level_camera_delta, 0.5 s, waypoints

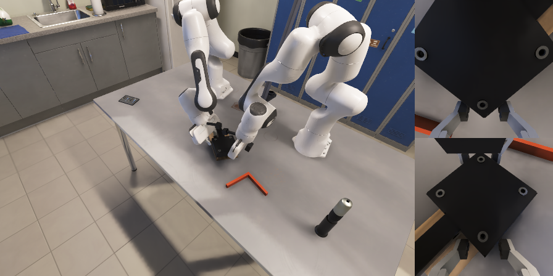R 41 792 814, 52 77 -36, -56 0 -83, 41. L 165 787 737, -16 98 11, 55 0 84, 40. Camera 841, 1 69 72, 100 -2 0

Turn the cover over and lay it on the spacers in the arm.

R502501501499499499507 L501500500500501501515
